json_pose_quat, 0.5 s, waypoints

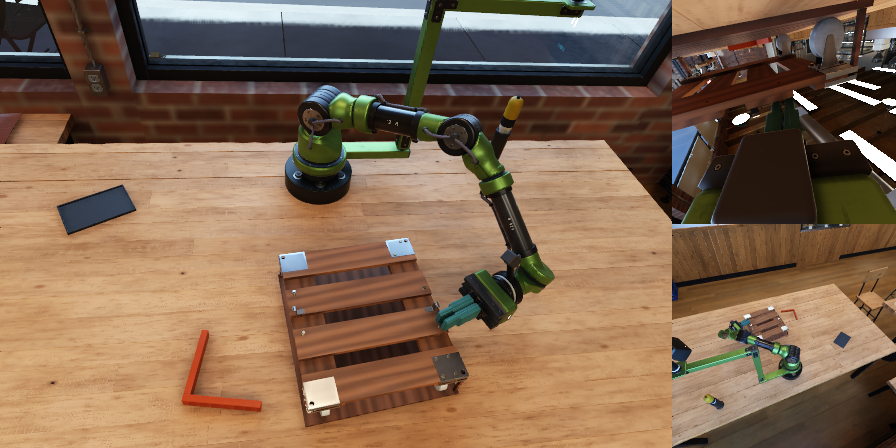R 472 183 97, 36 -93 -4, 93 36 0, 6. Camera 837 -120 778, -66 14 -74, 12 99 8
{"arm": {"position": [0.472, 0.183, 0.097], "rotation": [0.573, 0.404, 0.595, -0.393], "gripper": 0.006}}

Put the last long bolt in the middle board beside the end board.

{"arm": {"position": [0.472, 0.183, 0.093], "gripper": 0.000}}
